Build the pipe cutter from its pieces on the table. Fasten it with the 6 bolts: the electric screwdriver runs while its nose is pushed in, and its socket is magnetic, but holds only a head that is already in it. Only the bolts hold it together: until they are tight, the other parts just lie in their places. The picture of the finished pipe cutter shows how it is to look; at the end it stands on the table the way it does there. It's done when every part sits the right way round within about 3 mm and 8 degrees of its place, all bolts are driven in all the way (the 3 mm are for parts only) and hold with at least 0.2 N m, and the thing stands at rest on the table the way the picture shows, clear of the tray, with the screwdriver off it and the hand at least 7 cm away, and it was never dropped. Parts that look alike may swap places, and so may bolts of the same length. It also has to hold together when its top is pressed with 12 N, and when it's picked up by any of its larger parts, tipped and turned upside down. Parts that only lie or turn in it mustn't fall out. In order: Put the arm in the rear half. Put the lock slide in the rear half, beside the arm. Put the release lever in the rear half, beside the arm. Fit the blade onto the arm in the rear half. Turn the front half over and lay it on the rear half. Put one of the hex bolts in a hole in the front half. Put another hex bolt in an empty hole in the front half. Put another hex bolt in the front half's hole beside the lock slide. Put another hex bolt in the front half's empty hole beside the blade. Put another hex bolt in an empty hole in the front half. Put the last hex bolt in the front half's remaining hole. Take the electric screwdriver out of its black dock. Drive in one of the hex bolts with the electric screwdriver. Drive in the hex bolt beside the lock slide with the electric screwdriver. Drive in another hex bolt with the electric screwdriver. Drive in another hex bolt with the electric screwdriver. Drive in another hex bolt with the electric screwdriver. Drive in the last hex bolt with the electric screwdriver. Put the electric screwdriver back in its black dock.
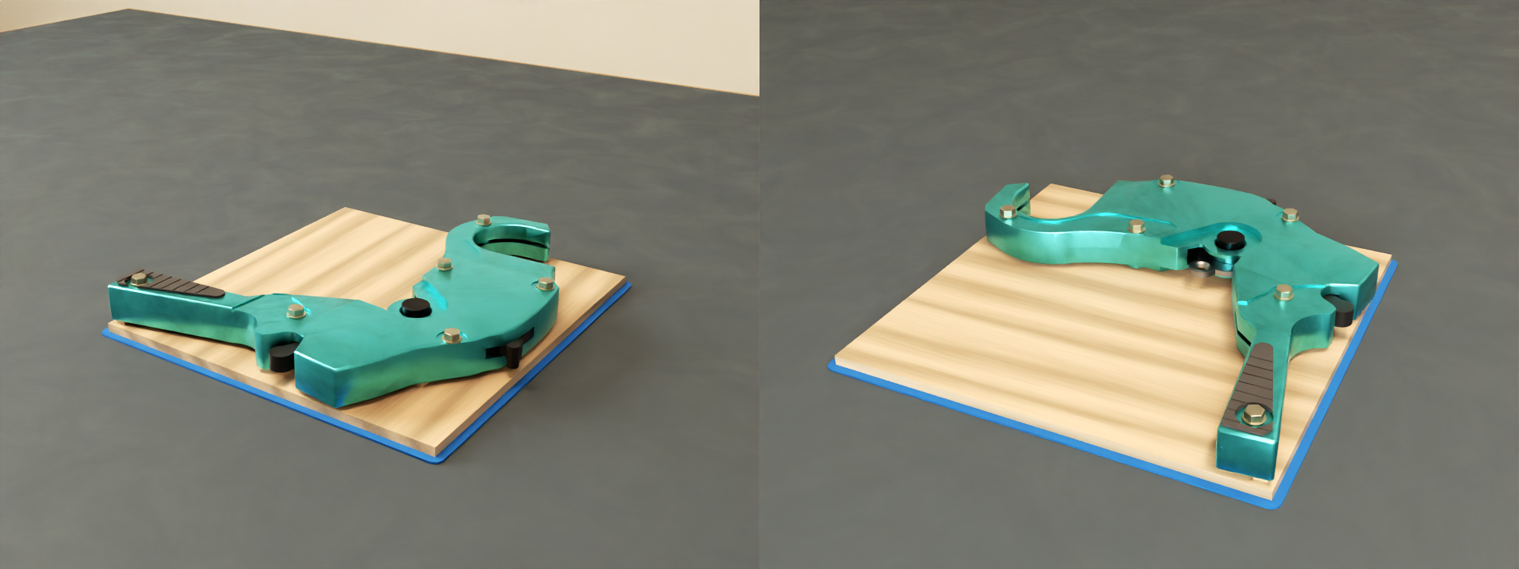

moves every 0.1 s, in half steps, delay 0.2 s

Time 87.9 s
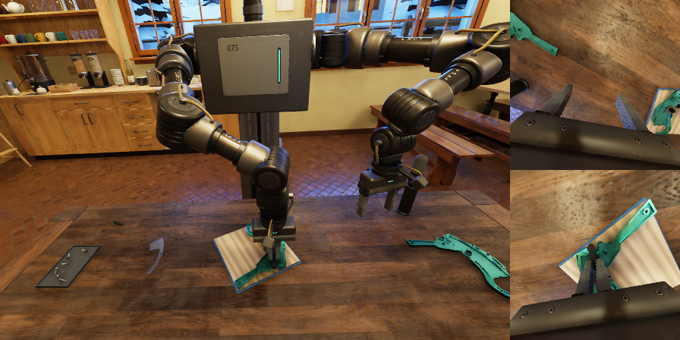C528 R507633363499600500400499497008e456535376 L580608379500600500404500473080e632510394

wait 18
R498500501
R497502502
R495506504502502499500
R495506504
R494506502
hold
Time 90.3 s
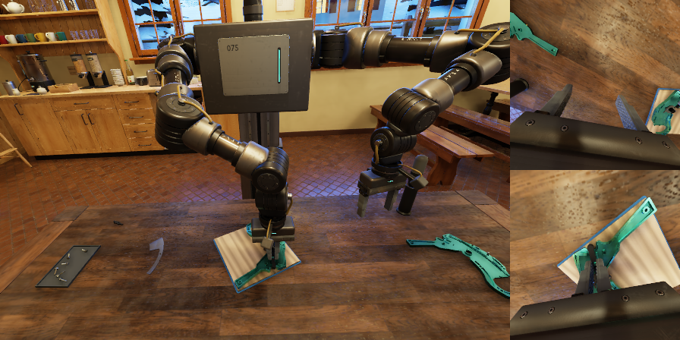C528 R506634364500600500400500498008e455535376 L580608379500600500404500473080e632510394

hold
hold
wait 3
R500500500498500501500
hold
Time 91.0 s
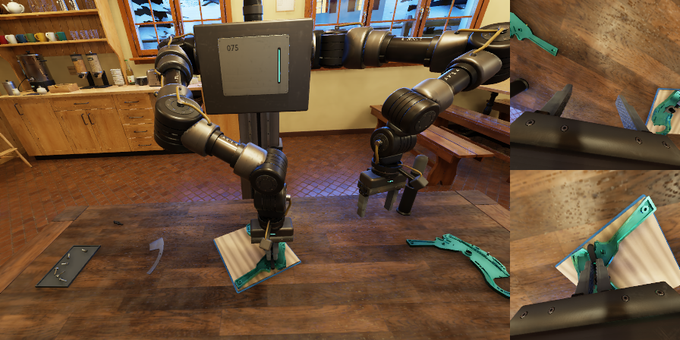C528 R506635364500600500400500498008e454536376 L580608379500600500404500473080e632510394

R501502502
hold
hold
R503502500
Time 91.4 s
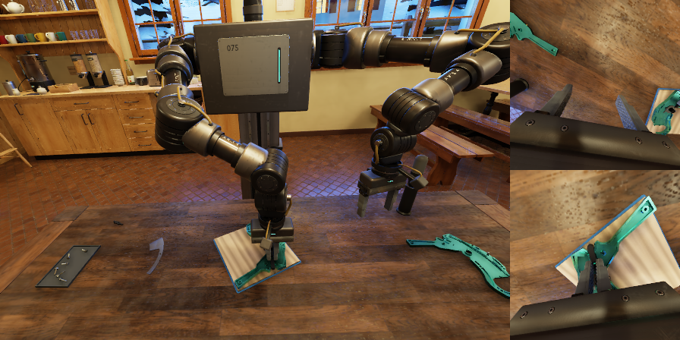C528 R506635364499600500400499498008e455536376 L580608379500600500404500473080e632510394

hold
hold
hold
hold
R500500500
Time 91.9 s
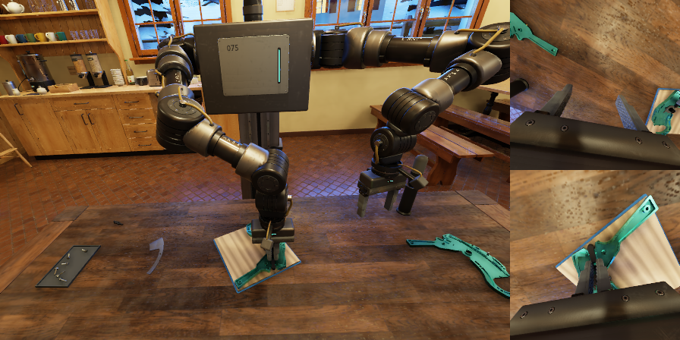C528 R506635364499600500400499498008e455536376 L580608379500600500404500473080e632510394

hold
R500502500
hold
R499502498
hold
R498502497
hold
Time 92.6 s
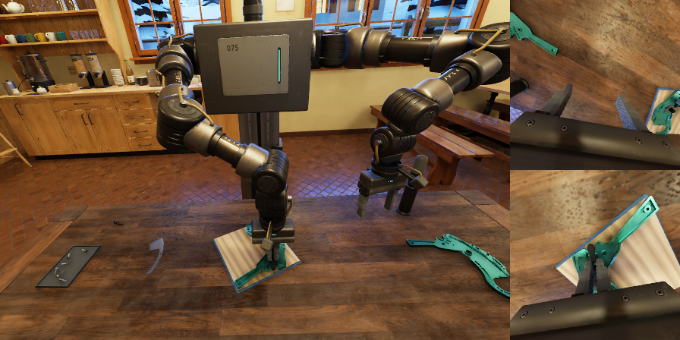C528 R506635364499600500400499498008e456536376 L580608379500600500404500473080e632510394

hold
R499500498
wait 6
Re491530507
hold
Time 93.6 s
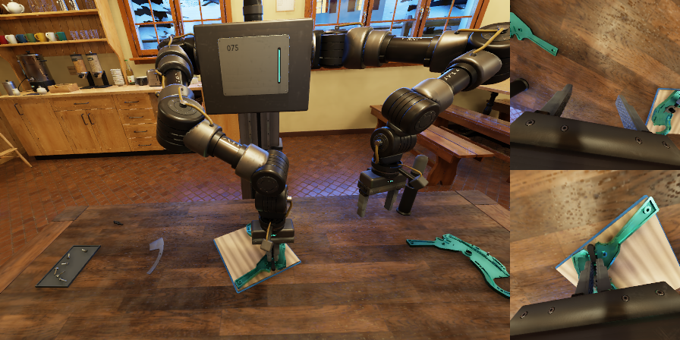C528 R506636364500600500400500498008e456536376 L580608379500600500404500473080e632510394

R499502498500502500500
hold
R500504500
hold
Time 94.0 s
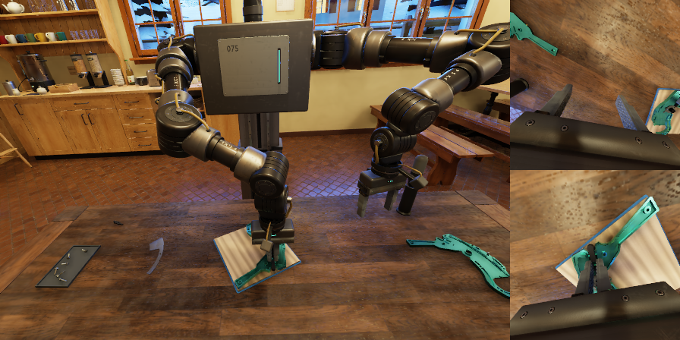C528 R506636364499600500400499498008e454540377 L580608379500600500404500473080e632510394

R500504500
hold
hold
hold
hold
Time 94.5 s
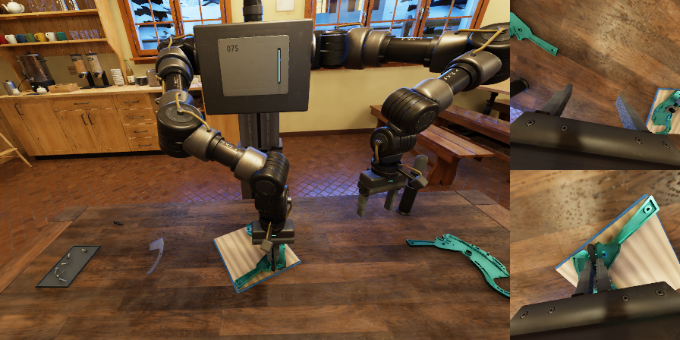C528 R506636364499600500400499498008e455540377 L580608379500600500404500473080e632510394

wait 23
R500502500500500500515
R500502500500500500507
hold
hold
R500498500
R498488501
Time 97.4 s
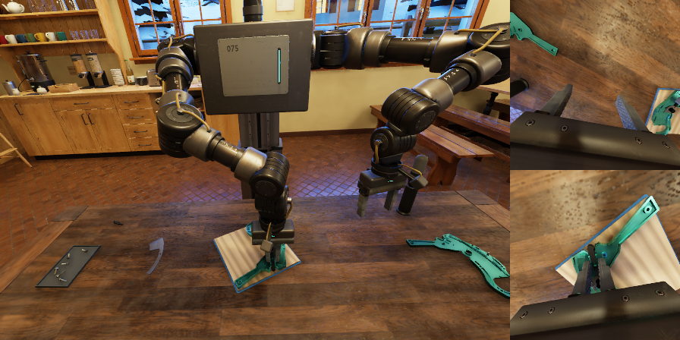C528 R506636363499600500400499498014e455540378 L580608379500600500404500473080e632510394

R498476501500500500513
R500468500
R500470500500500500520
R500474500
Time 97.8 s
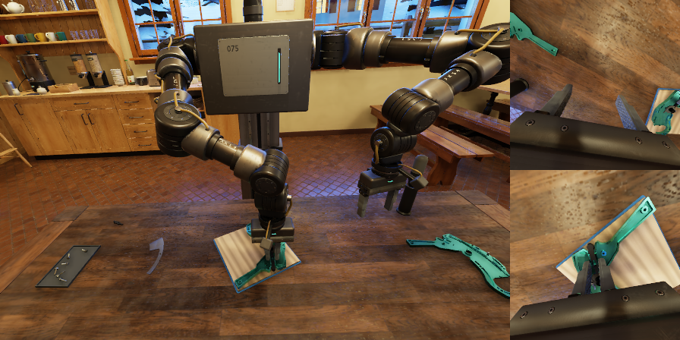C528 R506633363499600500400499498015e453538376 L580608379500600500404500473080e632510394

R500480500
hold
hold
hold
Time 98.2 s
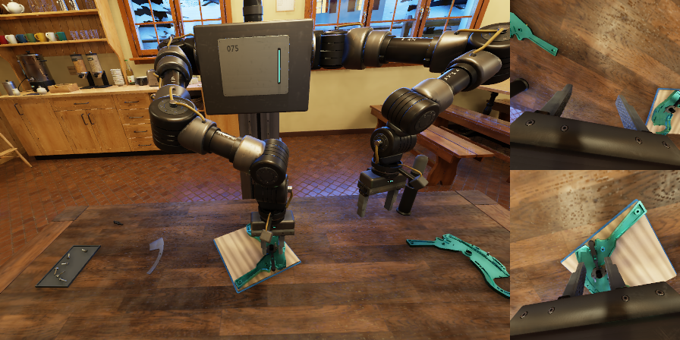C528 R506628363499600500400499498035e452536375 L580608379500600500404500473080e632510394

hold
R500498500
hold
hold
hold
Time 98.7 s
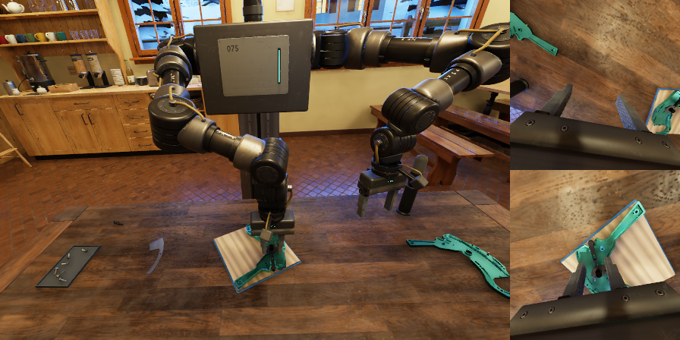C528 R506628363499600500400499498035e453536375 L580608379500600500404500473080e632510394

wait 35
R497492502
R490476503e489472489
R469472509e468462482
R436482522e437462481
R409496533
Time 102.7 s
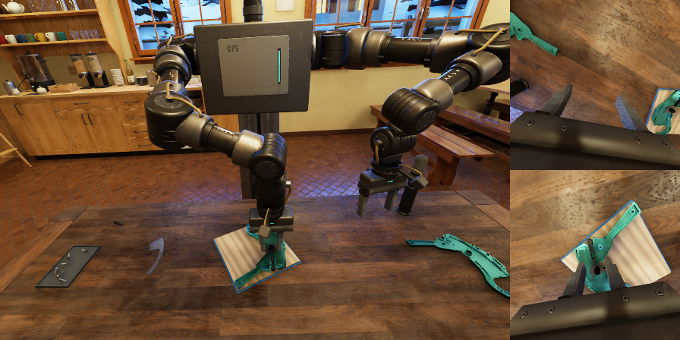C528 R503624364499600499400499498035e449531373 L580608379500600500404500473080e632510394

R399498536e401488494
R399500536
R402498534
R402500534
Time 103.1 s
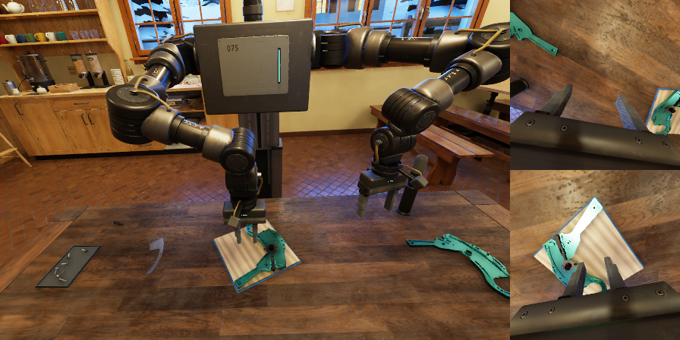C528 R483623371499600499400499498035e429528371 L580608379500600500404500473080e632510394

R402500534
R400500535
R402502537
R403502536e408490532
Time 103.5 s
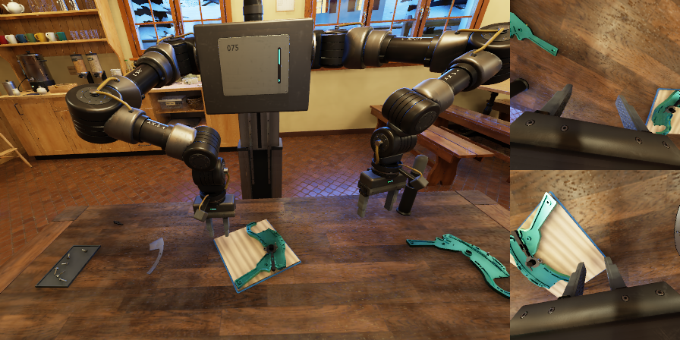C528 R462623378499600499400499498035e408528375 L580608379500600500404500473080e632510394

R404502533
R402500531
R401500532
R402500534
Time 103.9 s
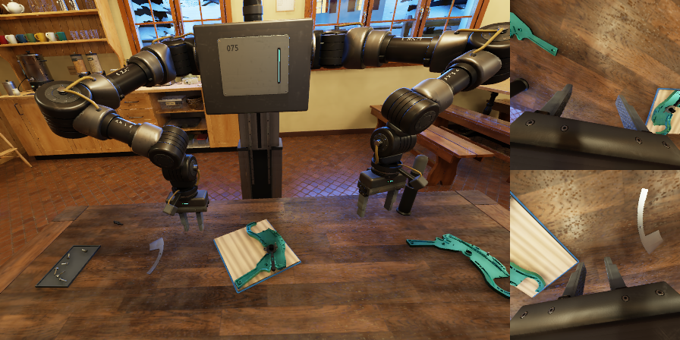C528 R441623385499600500400499498035e388526383 L580608379500600500404500473080e632510394

R400500535
R400500535
R400498535
R402498537
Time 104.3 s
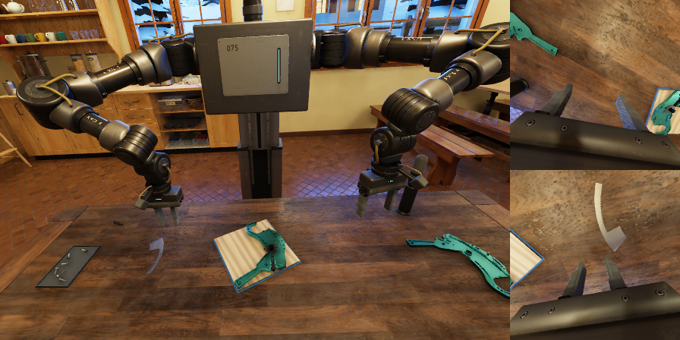C528 R420623392499600500400499498035e367524398 L580608379500600500404500473080e632510394

R402498537
R403500536
R402500537
R402498537
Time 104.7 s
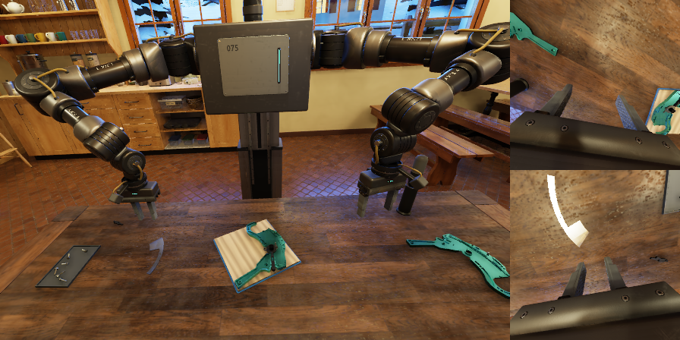C528 R398623399499600500400499498035e351520419 L580608379500600500404500473080e632510394

R400500535
R402502534
R402502534
R417504527500500500516
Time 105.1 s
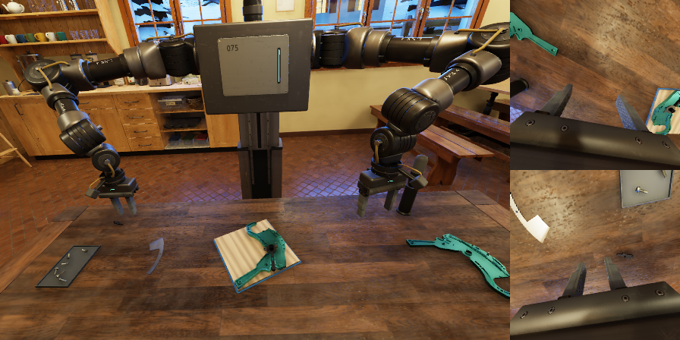C528 R377623407500600500400500498035e342516440 L580608379500600500404500473080e632510394

R447514516
R472522509500500500536
R490524503
R499522498500500500528
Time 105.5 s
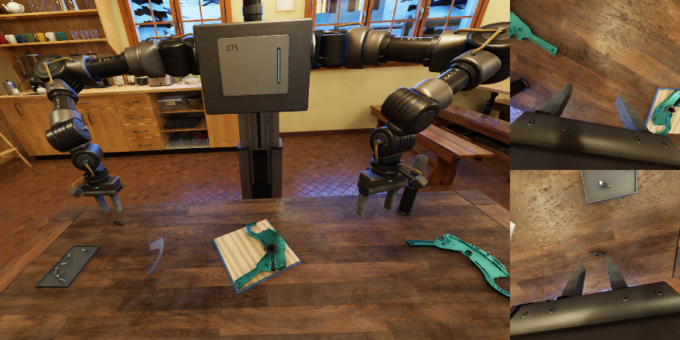C528 R364626411500600500400500498052e340514449 L580608379500600500404500473080e632510394

R502518499
R500512500
hold
hold
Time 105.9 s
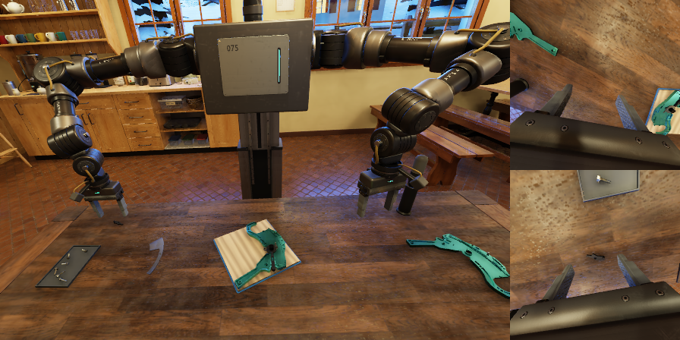C528 R364630411500600500400500498080e341516447 L580608379500600500404500473080e632510394

hold
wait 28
R501502502501492502494
R503504500500478503500
R504506499502462503482
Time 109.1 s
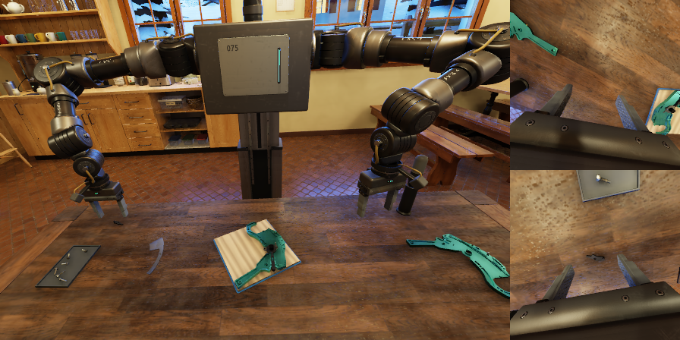C528 R364630411500600500400500496080e341516447 L580608379500600500404500473080e632510394

R503508500502446503500e504502479
R503510500504436505488
R503508500505432503500
R504510502505434503488
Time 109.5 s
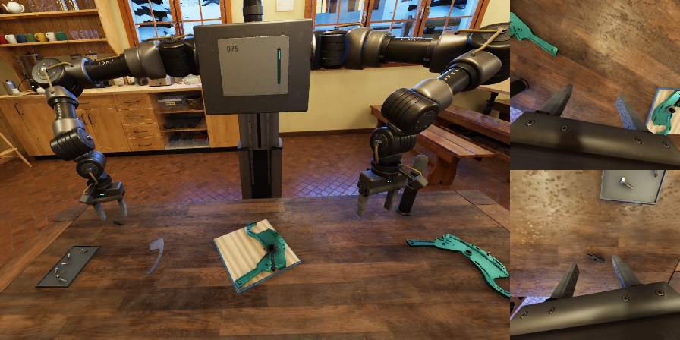C528 R365632411497600501408497460049e341517443 L580608379500600500404500473080e632510394

R504510502505436503500
R503508500505444503495
R503506500506458501500
R501504502503474500500
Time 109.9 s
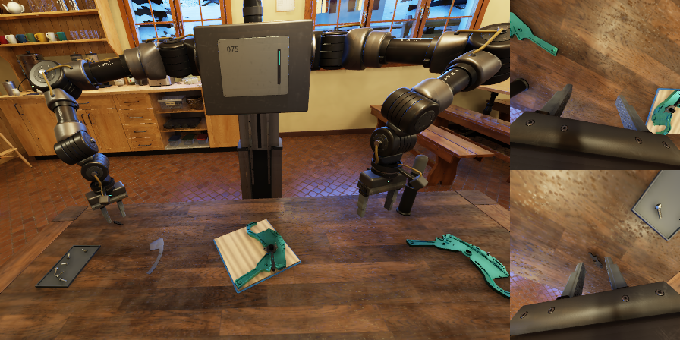C528 R365634411493600503436498423032e343518439 L580608379500600500404500473080e632510394

R500502503501488502500
R498500501
hold
hold
